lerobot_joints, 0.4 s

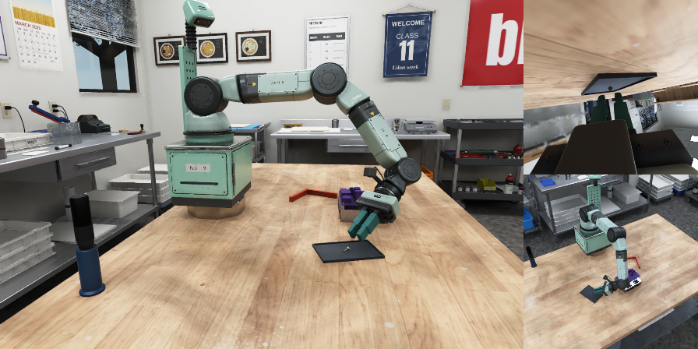R joints -4 81 -17 68 -27 72 -36, 449 -231 38, -54 -64 -55, 76 -65 0, 15. Camera 391 -1065 372, -21 95 -22, 98 21 -2
{"j1.pos": -3.9, "j2.pos": 80.5, "j3.pos": -17.4, "j4.pos": 68.1, "j5.pos": -27.4, "j6.pos": 72.0, "j7.pos": -36.1, "grip.pos": 16}

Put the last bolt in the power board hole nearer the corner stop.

{"j1.pos": -3.5, "j2.pos": 79.8, "j3.pos": -19.9, "j4.pos": 73.9, "j5.pos": -27.6, "j6.pos": 66.0, "j7.pos": -36.1, "grip.pos": 16}
